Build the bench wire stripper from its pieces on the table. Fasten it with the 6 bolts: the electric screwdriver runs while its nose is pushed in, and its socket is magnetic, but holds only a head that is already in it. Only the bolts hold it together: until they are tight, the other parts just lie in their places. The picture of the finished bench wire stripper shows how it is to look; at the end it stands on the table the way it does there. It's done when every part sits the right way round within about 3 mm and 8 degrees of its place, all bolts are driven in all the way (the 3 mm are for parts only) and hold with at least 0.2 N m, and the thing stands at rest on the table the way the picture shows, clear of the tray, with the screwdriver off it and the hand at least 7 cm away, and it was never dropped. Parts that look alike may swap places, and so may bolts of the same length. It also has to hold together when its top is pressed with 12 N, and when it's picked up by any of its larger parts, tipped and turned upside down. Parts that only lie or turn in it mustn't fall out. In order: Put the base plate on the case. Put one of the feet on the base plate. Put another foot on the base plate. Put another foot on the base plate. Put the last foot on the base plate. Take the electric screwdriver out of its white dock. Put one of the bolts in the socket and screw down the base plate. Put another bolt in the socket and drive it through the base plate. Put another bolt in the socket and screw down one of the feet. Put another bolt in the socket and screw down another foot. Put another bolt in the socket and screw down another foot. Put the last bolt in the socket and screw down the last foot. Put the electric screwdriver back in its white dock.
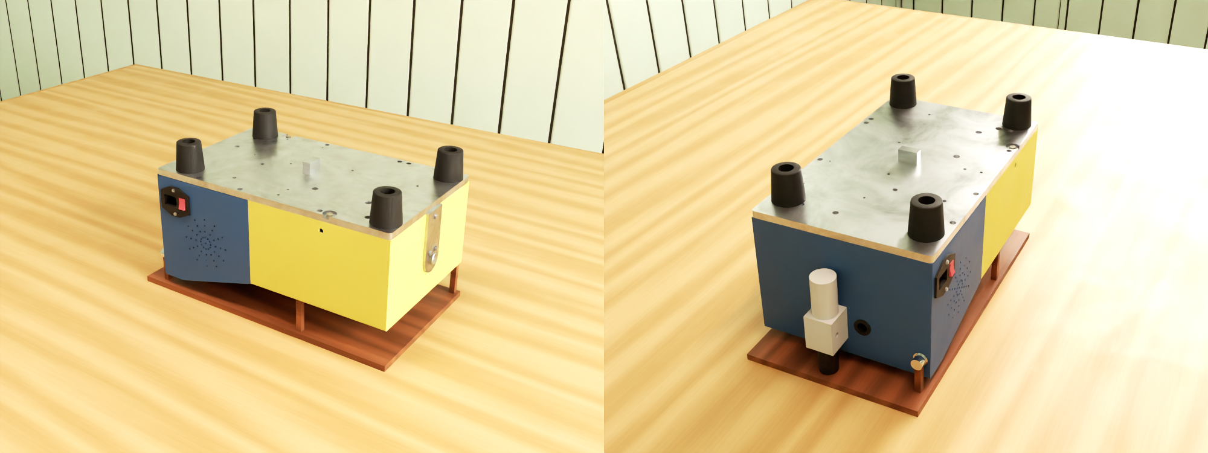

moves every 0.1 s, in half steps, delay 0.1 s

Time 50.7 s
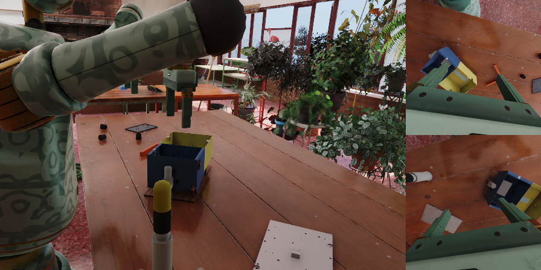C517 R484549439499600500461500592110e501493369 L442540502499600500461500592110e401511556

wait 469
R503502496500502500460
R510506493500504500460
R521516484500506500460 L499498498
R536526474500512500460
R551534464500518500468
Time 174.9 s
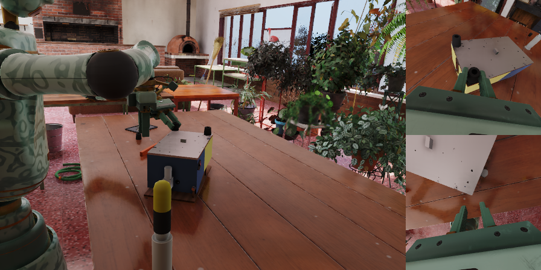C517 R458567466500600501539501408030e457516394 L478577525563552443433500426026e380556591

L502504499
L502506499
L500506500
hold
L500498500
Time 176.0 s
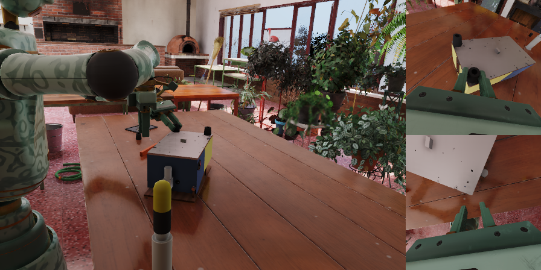C517 R459567466500600501539501408030e457516394 L479578525563552442433500426026e380557591

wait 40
L500500500500500500517
hold
hold
hold
L497496499
L497490499
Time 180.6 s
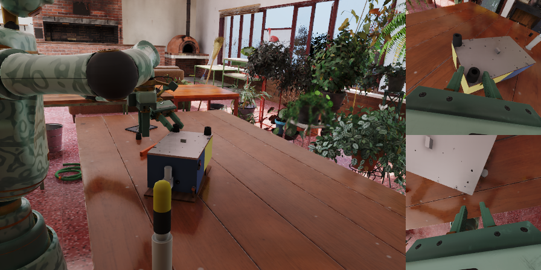C517 R459567466500600501539501408030e457516394 L479578525563552442433500426043e380557591

L498482501
L497472506499498503500
L491466514499496507510
L479472529499494516500
L468486546499490525500
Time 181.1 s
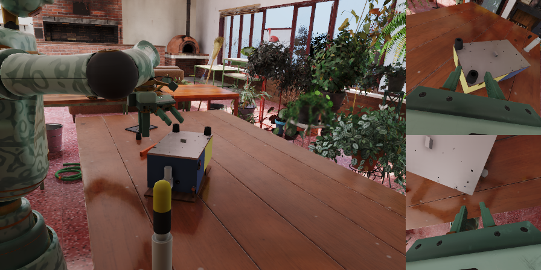C517 R459567466500600501539501408030e457516394 L477572528563554443434497425053e380554592

L457508565501484533500
L448526579503478541500
L441534587502474544500
L441534591503472546500
L440536592505472545500
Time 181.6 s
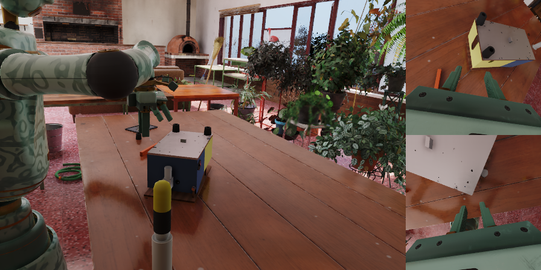C517 R459567466500600501539501408030e456516394 L465576546551573454453479414053e373547601

L441534591507470544500
L440534592510468540500
L440534592511466539500
L438534593513464538500
L440532592513464538500
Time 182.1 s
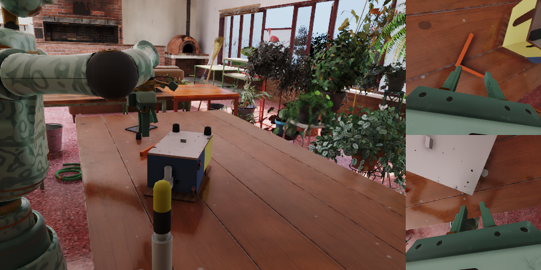C517 R458567466500600501539501408030e456516394 L450585570532591472489474404053e364540607

L438532593514464536500
L439532590517464534500
L440532588518464531500
L446532582519466528500
L457532565516472521500
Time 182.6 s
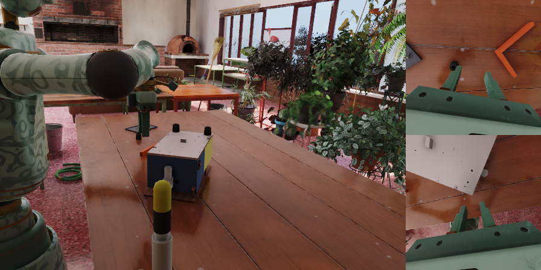C517 R458567466500600501539501408030e456516394 L434593593509599491526489404053e358535610

L468530546513480516500
L480524526509488509500
L490516512
hold
L498502501
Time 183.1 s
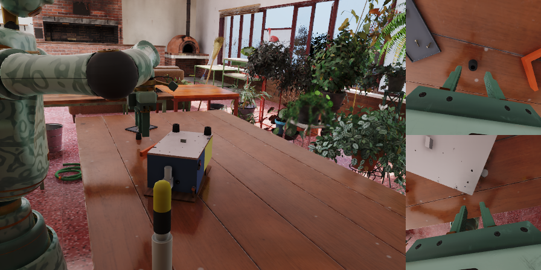C517 R458567466500600501539501408030e456516394 L428600602500600500539500408053e357535610

hold
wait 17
L499504498
L497508499
L497516499
L497522499
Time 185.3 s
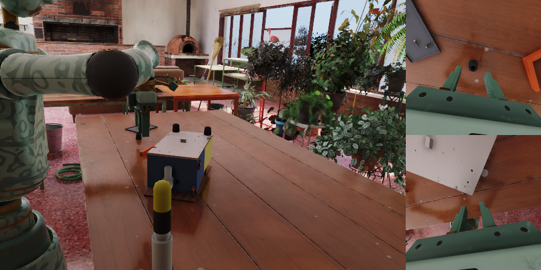C517 R458567466500600501539501408030e457516394 L428601602500600500538500408053e357536610

L497530499
L497532499
L499530498
L499526498
L500520500
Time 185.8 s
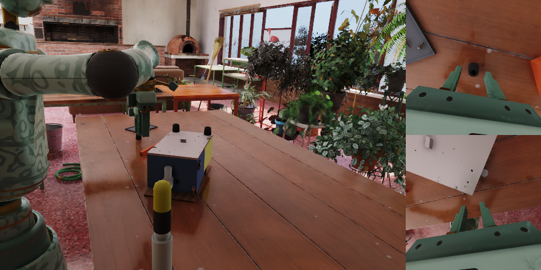C517 R458567466500600501539501408030e457516394 L428608602500600500539500408053e357539609

L500512500
hold
hold
L498498501500500500460
L498500501500500500460
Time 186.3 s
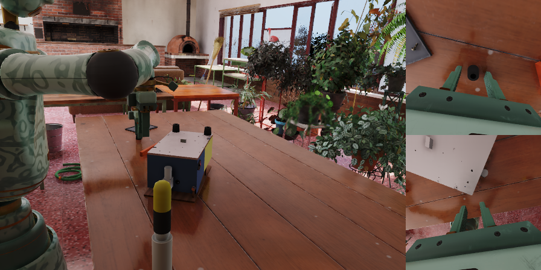C517 R458567466500600501539501408030e457516394 L428611602500600500538500408053e357541609

L500500500500500500460
L499500498500500500475
hold
hold
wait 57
L500494500
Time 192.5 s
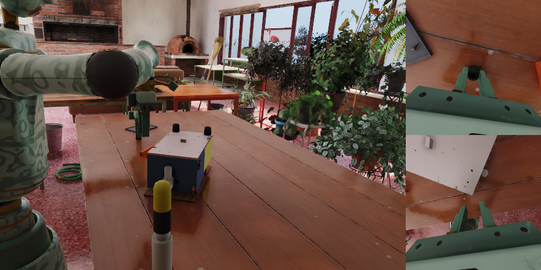C517 R458567466500600501539501408030e457516394 L428611602500600500538500408024e357541609

L500488500
L498476496500502500500
L496462488500506500500
L493454474500514500500
L490452458500524500500
